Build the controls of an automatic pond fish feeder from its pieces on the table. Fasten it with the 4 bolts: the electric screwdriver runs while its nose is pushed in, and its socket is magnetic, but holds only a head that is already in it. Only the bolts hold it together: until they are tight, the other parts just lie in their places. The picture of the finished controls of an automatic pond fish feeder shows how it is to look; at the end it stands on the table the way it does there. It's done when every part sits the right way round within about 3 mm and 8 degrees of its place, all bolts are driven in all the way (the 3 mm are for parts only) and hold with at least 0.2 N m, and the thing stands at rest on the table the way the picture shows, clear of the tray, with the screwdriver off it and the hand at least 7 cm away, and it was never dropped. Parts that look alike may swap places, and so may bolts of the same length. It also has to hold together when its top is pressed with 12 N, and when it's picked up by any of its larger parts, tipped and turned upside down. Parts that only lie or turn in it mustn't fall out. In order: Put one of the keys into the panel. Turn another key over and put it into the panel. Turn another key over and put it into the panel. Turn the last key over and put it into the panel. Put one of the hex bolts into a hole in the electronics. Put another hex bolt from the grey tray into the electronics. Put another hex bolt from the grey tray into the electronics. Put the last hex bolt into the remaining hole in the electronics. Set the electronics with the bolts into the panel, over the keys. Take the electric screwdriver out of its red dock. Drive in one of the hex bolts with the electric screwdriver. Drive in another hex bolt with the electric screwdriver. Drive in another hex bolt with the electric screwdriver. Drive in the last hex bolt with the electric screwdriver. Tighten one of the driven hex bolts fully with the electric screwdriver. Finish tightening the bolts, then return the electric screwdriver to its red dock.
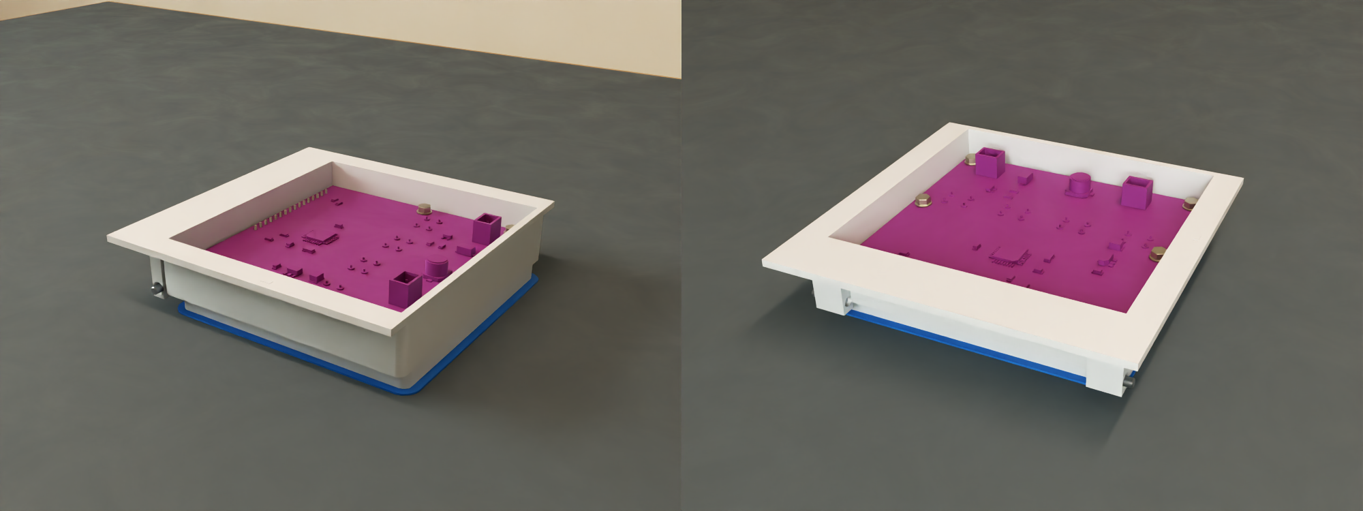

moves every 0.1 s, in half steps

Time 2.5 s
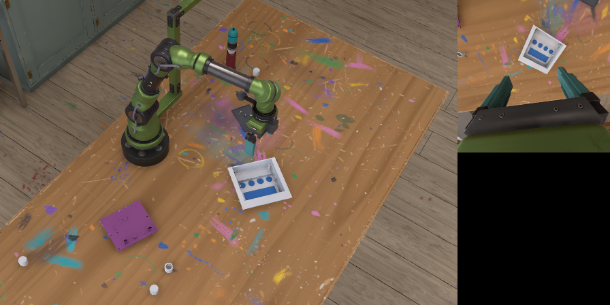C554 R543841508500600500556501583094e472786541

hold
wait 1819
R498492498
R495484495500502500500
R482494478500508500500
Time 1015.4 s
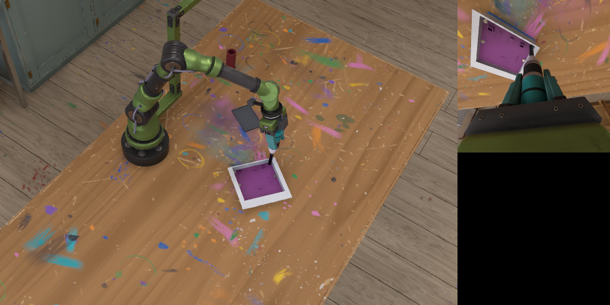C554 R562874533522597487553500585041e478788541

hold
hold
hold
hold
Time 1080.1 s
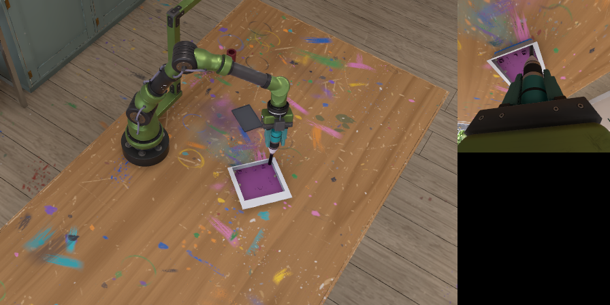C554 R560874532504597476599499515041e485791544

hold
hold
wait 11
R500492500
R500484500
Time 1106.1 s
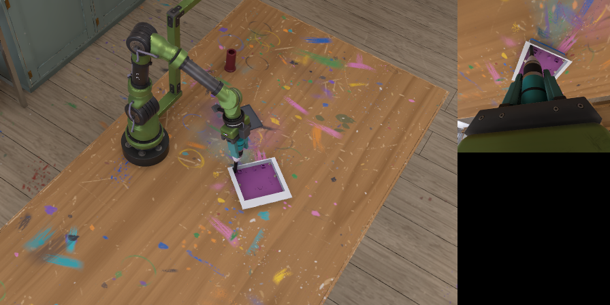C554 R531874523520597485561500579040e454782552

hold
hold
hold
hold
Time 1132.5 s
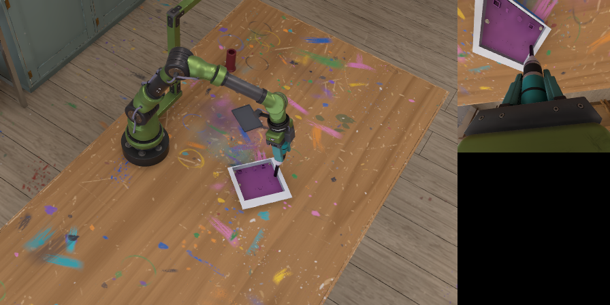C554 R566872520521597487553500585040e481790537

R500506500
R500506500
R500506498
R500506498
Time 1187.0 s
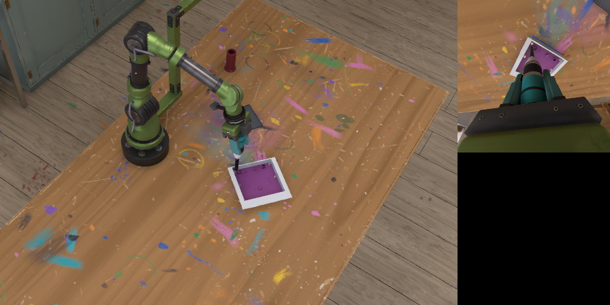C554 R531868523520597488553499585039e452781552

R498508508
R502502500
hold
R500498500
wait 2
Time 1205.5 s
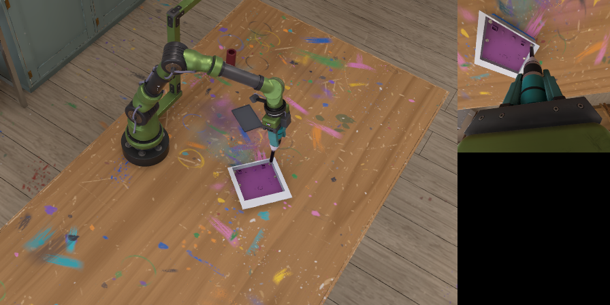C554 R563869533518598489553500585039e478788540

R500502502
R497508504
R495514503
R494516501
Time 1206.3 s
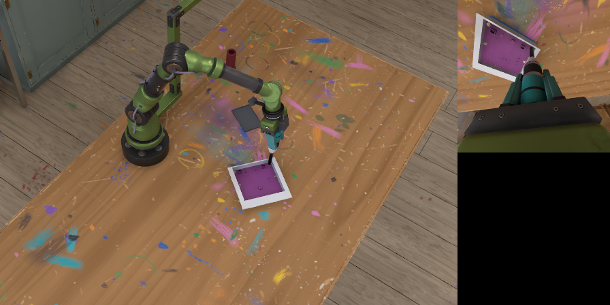C554 R562873533518598489553500585039e479788540

R498512502
R498514502
R498514502
hold
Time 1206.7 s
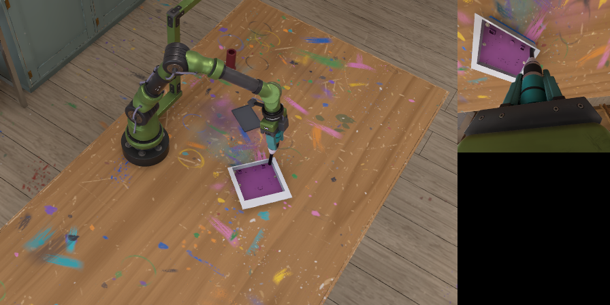C554 R562875534518598489552500585039e479788540

hold
hold
hold
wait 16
R500506500
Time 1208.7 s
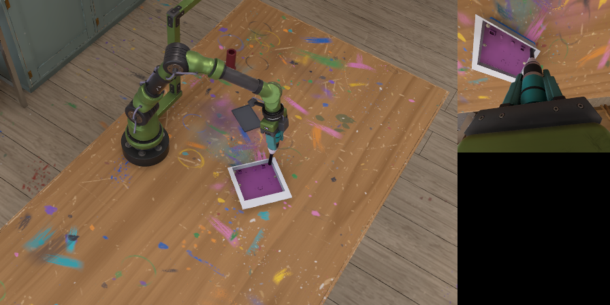C554 R561875534518598489553500585039e479789540

R500498502
R499490504
R499482504
R500472502
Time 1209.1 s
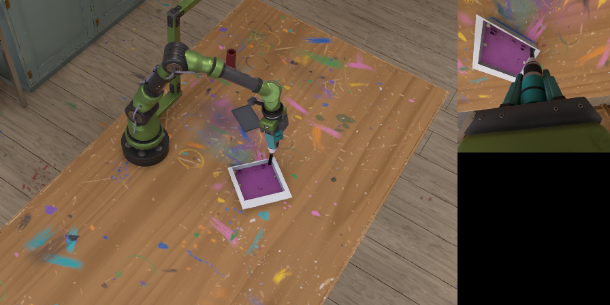C554 R561874534518598489553500585039e478788541

R501462494
R505462485
R513472462
R522490437
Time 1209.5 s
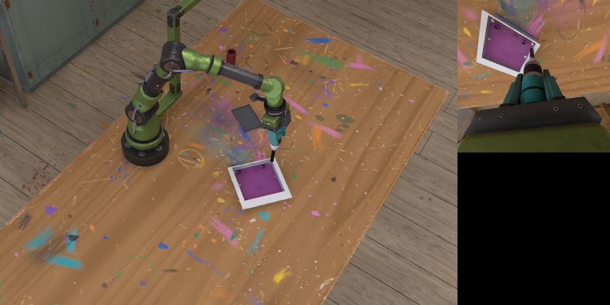C554 R563866530518598489553500585039e478788540

R522508439
R514516458
R508514479
R503506493
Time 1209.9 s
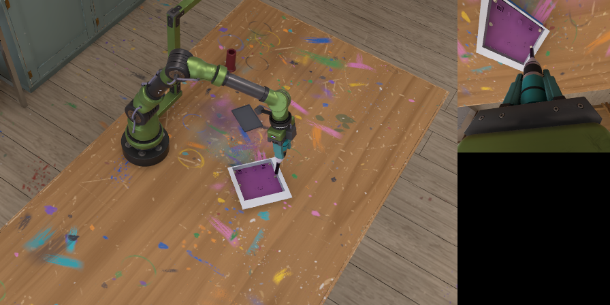C554 R566869520518598489553500585039e482790536

R500500498
hold
hold
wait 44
R498504500
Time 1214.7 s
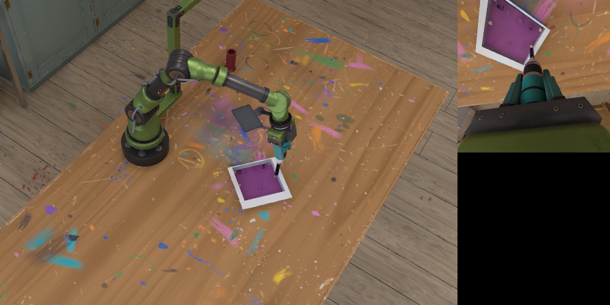C554 R566869520518598489553500585039e482791536

R496510501
R496514499
R498514498
R498512500
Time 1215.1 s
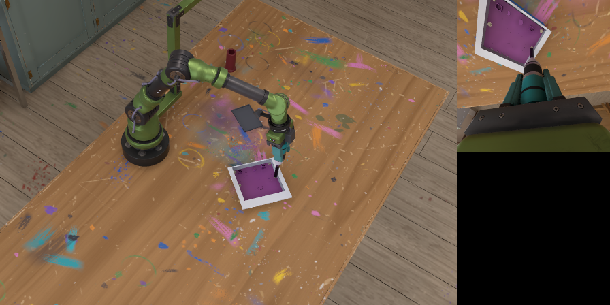C554 R566873520518598489553500585039e482791535

R500510502
R500508502
R500512502
R500512502
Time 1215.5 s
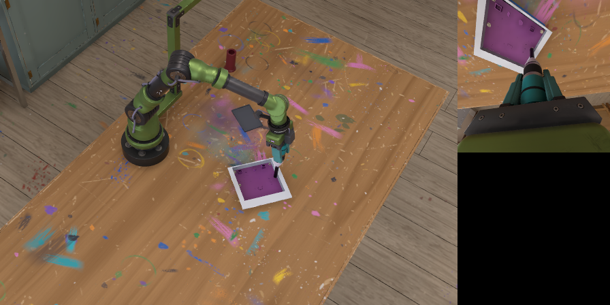C554 R566874520518598489553500585039e482791535

R500514502
R502514502
hold
hold
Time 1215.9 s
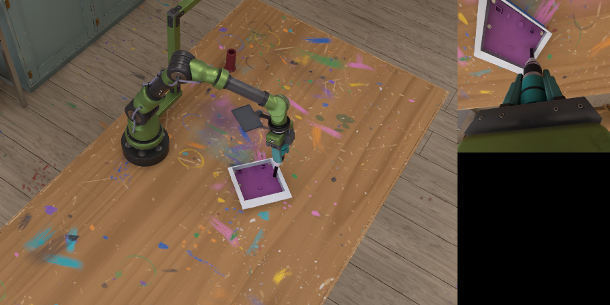C554 R565874521517598490553500585039e483791535

hold
hold
hold
hold
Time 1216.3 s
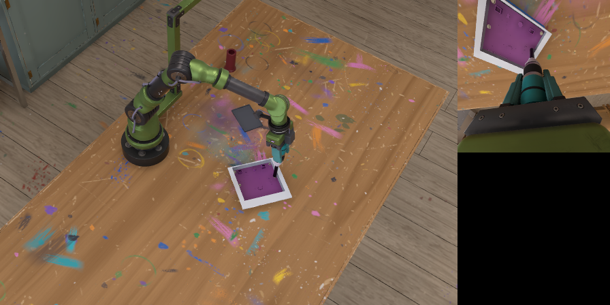C554 R566874520518598490553499585039e483791535

hold
hold
hold
hold
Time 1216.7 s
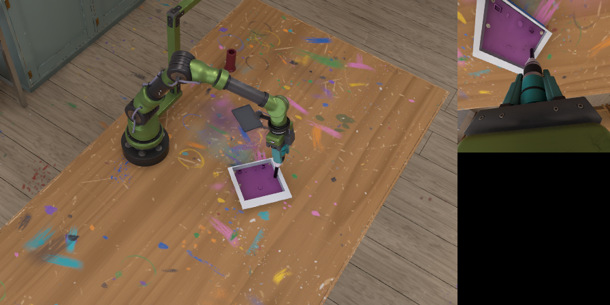C554 R566875520518598489552500585039e483791535

hold
hold
hold
hold
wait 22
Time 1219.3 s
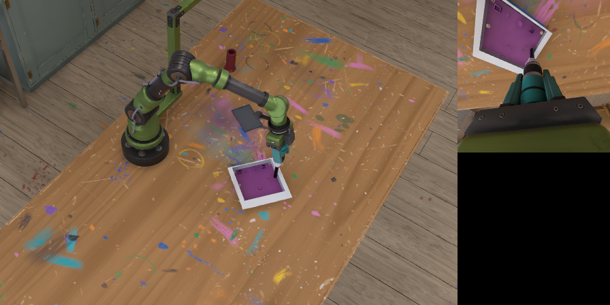C554 R566875520518598489553500585039e483791535

hold
hold
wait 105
R500504500
R500498500
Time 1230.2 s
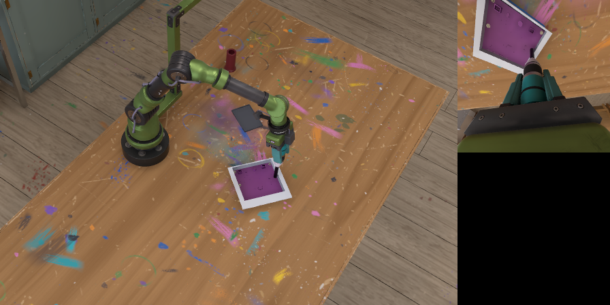C554 R566875520518598489553500585039e483791535

R500496500
hold
R502504498
R502510498
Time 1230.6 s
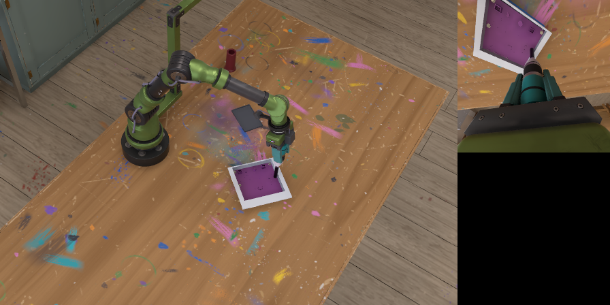C554 R566874520518598490553500585039e483791535

hold
R500510500
hold
hold
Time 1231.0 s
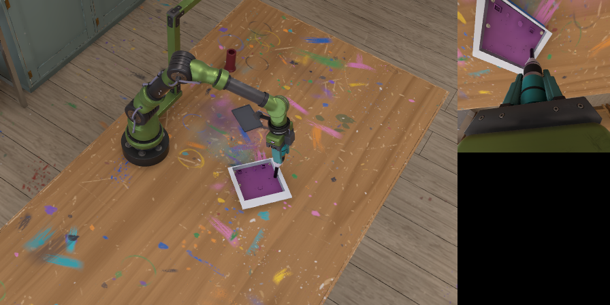C554 R566875520518598489553500585039e483791535

hold
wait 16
R500502500
R498494498
R498484500
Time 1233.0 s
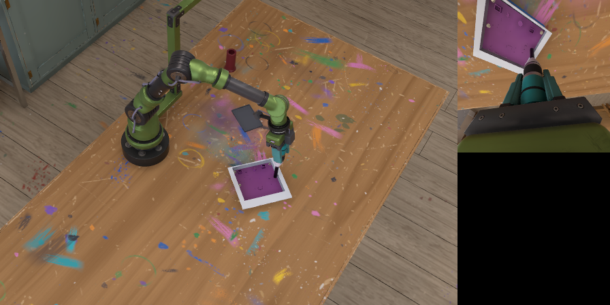C554 R566874520518598490553499585039e483791535

R498478500
R497466504
R496462509
R493468525502500502500
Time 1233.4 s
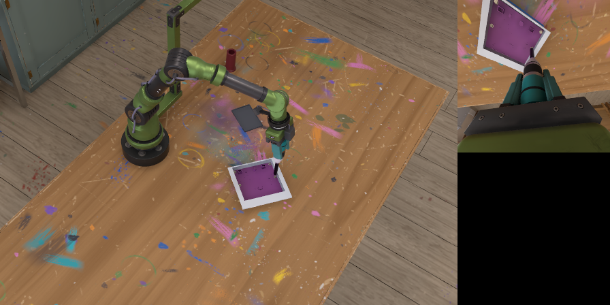C554 R565869521518598489553500585039e480790537

R484482552
R482496564502500502500
R486510550
R494516529
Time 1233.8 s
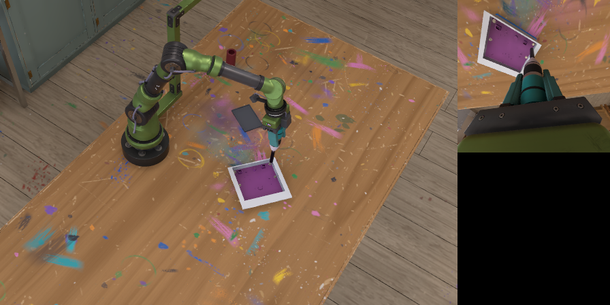C554 R562868532517598490553500585039e478788541

R500510512
R504504503
hold
hold
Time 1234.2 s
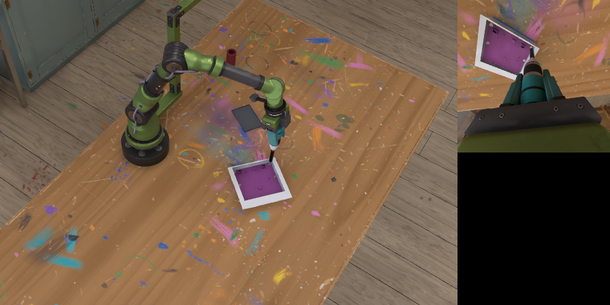C554 R562869533517598490553500585039e479788541

hold
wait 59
R500504500
R498512500
R498516500
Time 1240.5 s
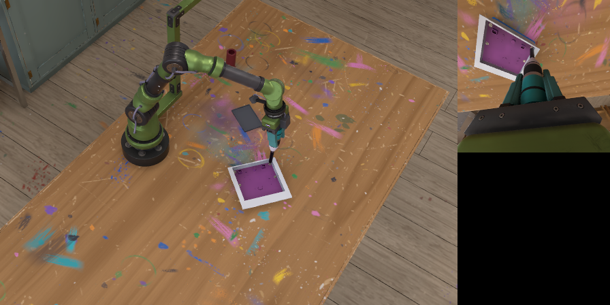C554 R562871533517598490553500585039e479788541

R500514498
R500512498
R500508500
R500508500
